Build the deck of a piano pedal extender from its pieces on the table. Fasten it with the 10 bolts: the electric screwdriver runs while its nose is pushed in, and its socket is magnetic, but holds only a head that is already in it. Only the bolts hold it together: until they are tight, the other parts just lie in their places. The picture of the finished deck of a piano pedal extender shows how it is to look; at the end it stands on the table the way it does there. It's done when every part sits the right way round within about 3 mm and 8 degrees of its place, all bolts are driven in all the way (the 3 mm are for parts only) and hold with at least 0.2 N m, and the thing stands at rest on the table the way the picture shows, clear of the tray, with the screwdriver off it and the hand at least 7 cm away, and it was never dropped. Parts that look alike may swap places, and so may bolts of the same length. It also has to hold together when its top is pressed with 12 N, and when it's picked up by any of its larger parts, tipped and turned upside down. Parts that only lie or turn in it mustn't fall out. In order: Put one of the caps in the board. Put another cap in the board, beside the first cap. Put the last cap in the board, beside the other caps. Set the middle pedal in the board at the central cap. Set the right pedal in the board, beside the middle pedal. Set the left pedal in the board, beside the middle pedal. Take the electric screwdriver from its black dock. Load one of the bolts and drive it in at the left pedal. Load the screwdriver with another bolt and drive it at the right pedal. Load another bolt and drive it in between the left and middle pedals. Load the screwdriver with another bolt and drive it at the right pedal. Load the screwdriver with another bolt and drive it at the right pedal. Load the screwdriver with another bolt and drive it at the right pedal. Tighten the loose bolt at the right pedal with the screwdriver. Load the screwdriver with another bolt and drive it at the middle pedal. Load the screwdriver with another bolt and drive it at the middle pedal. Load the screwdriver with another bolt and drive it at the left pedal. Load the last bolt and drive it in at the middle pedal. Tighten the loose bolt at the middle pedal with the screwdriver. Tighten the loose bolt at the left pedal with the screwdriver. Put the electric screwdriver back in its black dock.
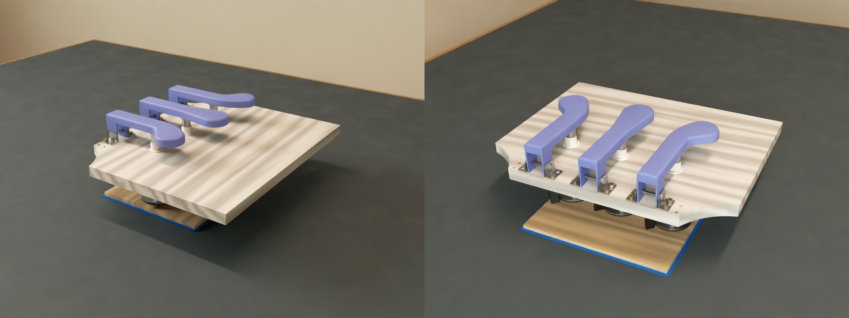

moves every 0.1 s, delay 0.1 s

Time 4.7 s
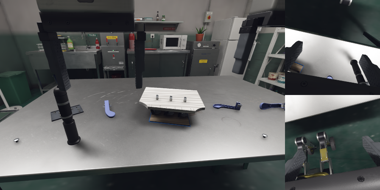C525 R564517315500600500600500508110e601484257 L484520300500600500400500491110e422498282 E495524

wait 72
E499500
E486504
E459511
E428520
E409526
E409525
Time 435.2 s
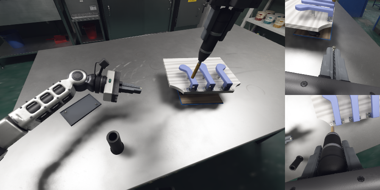C548 R546541339494600505600506504037e603509290 L500588335597525506505505400001e406576271 E496548

R448501498498500498500
R448499499499500498500 L501499500
R448499498499500498500
R449501497499500498500
R452502497499500498500e457494512
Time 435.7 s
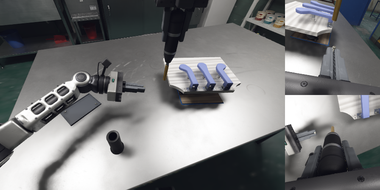C548 R519541338498600502600501504037e583504301 L503587335598521507507500400001e409578271 E496548

R459502499499500499500
R470501500499500499500
R482500500
R492498500
R498498500
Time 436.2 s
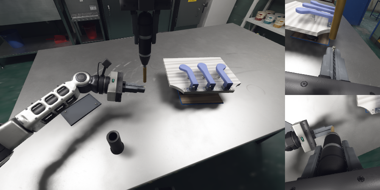C548 R502543337501600500600499504037e565502305 L503587335598521507507500400001e409578271 E496548

hold
hold
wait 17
R501500498
R501504495
R502507493
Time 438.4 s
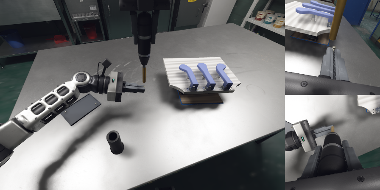C548 R502543337501600500600499504037e565503305 L503587335598521507507500400001e409578271 E496548

R501507495
R501504499 L500499500
R500503500
R500503500e500498499
R500504500
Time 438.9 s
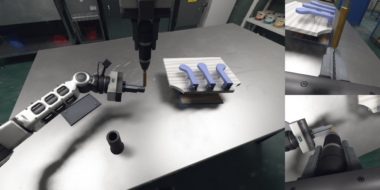C548 R502546335501600500600499504037e567504305 L502587335597521507507500400001e409578271 E496548

R500505500
R500507499 L500498500500500499500
R500507499
R500506499
R500505500
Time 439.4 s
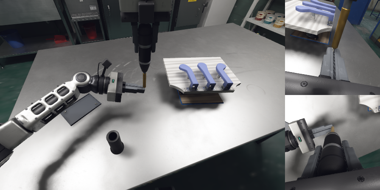C548 R502548335500600500600500504037e567504305 L502587335597522507507499400001e409578271 E496548

hold
R501502500
R501498500
R501495501
hold
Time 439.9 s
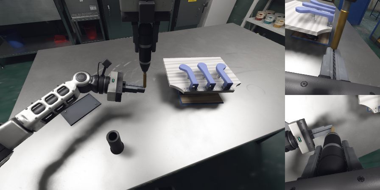C548 R502547335501600500600499504037e567504305 L502587335597521507507500400001e409578271 E496548

hold
hold
hold
hold
hold
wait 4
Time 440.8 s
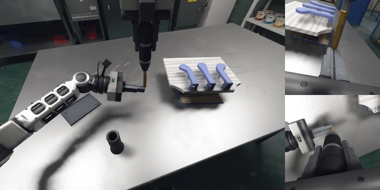C548 R502547335500600500600500504037e567504305 L502587335598521507507499400001e409578271 E496548

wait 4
L500499499500500499515
L500500499
R500499500 L500500500500500500500
hold
hold
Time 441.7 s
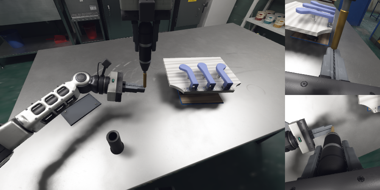C548 R503547335501600500600499504037e567504305 L503587335598521507507499400009e409578271 E496548

hold
hold
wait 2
R500494500 L494499499501500500500
R500486500 L485498498501500500495
R504480500 L480500498506502503500
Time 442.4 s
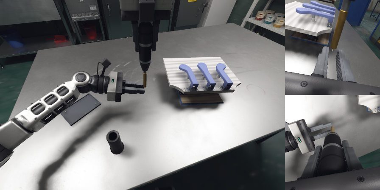C548 R503547335501600500600499504037e567504305 L502586335598521507507500400016e408578270 E496548

R511480500 L481504499514505508500
R522485502 L484507500522508512500
R531492503 L485508500528510514500
R540497504e531500492 L485509501530512515500
R547498505 L486510501530514515500e493487505
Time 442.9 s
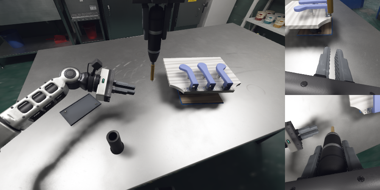C548 R511539336501600500600499504037e573501303 L492589334594534505495530405011e403575269 E496548

R551498505 L485510501529515515500
R552499504 L484510501528516516500
R552500504 L485510501527518516500
R552499504 L485509501527519515500
R551499504e528505483 L484509501525521515500
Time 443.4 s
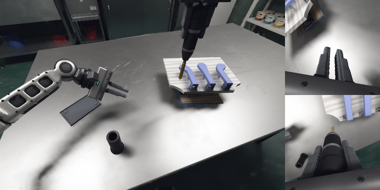C548 R537539339500600500600500504037e592505296 L484594335582557504457566439011e400569272 E496548

R550498504 L484508501524522515500
R549498505 L484509501523523515500
R548498505 L484509501522525515500
R543502504 L484509501521526515500
R534507503 L484508502519527515500
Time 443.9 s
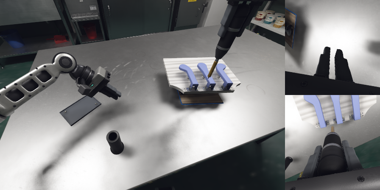C548 R564539341500600500600500504037e606508288 L475599335565576503424565495011e399564274 E496548

R521515502 L484508501518528515500
R509524501e508508494 L483509501516529514500
R503526501 L482509500515530514500
R500521501 L482508501514530514500
R499513500 L483508501512531514500
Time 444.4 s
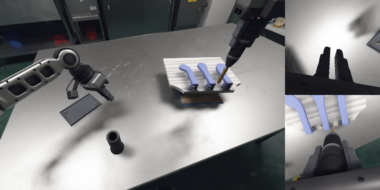C548 R574549342501600500600499504037e611513283 L466604336544590501424536554011e399560278 E496548

L483508501510532514500e502488508
L483507501508532514500
L482507501507532514500
L484507501505532514500
L484506501504531513500
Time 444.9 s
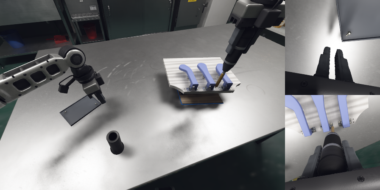C548 R574553342501600500600500504037e612515283 L457608337519598499463508592011e401555281 E496548

L487504501503526511500
L490503500502519508500
L495502500501511504500
hold
hold
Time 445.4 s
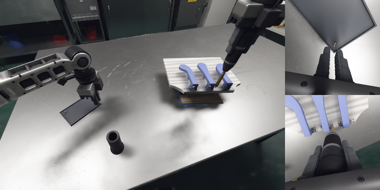C548 R574553342500600500600500504037e612515283 L451610337502600500503500600011e402553283 E496548

L500500500500500500500
hold
hold
hold
hold
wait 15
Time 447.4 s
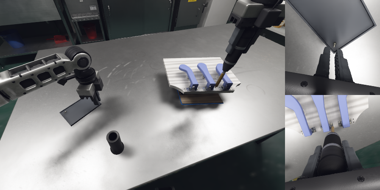C548 R574553342500600500600500504037e612515283 L451610337502600500503500600011e402553283 E496548

hold
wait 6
R500499500 L499500500500499500503
R500501499 L493502500500496500500
R499503499 L488504500500493500496
R499503499 L488506500500492500500
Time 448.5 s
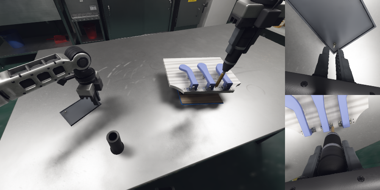C548 R574553342500600500600500504037e612515283 L450611337502600500501500600014e401553283 E496548

R499503499 L491507500500494500500
L495507501
L498507501
R500499500
R500500500 L500502499500500500490
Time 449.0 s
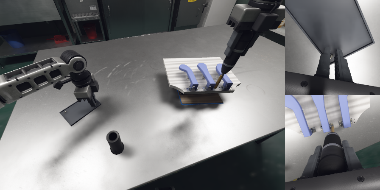C548 R574555342500600500600500504037e612516283 L446614337502600500493500600010e400554281 E496548

R500502500 L500500500
R500502499
hold
R500499500
L498499500
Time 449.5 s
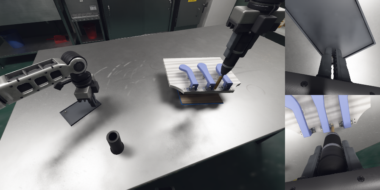C548 R574556342500600500600500504037e613516283 L446615337502600500493500600006e400555281 E496548

R500499500 L495498500
L490498500
L486500499
L488502499
L492502500
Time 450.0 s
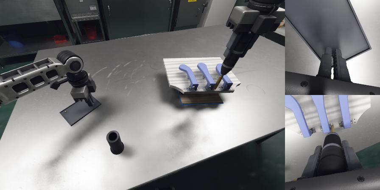C548 R574556342500600500600500504037e612516283 L442614337502600500493500600006e398554280 E496548

hold
L499501500500500500514
L499501500500500500506
hold
hold
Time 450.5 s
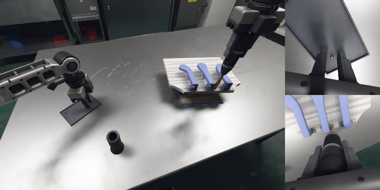C548 R574556342500600500600500504037e612516283 L440615337502600500493500600020e397554279 E496548

hold
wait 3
L501501499
L505500499
L510499499500500500500
L513499500
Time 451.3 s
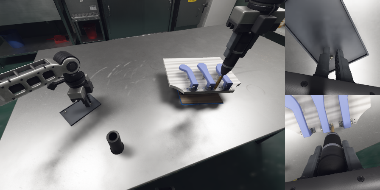C548 R574556342500600500600500504037e613516283 L441615337502600500492500600012e397554279 E496548

L511498501
L506498501
hold
hold
hold
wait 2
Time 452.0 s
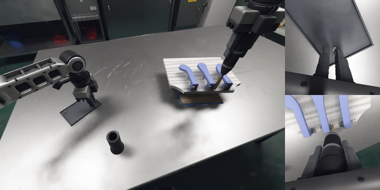C548 R574556342500600500600500504037e612516283 L445614337502600500492500600012e400555281 E496548

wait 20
R500500500
R500503500 L500501500500501500500
R500505500 L500501500500502500500
R500504501 L501502500500502500500
R500504501 L501502500500502500500
R500504500 L500502500500502500500
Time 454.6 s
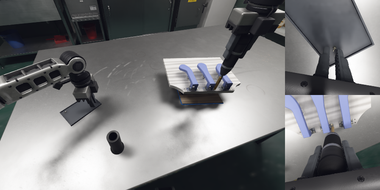C548 R574557342500600499600500504037e613517283 L445615337502600500495500600012e400555281 E496548

L500501500500502500500
hold
R501504500
hold
hold
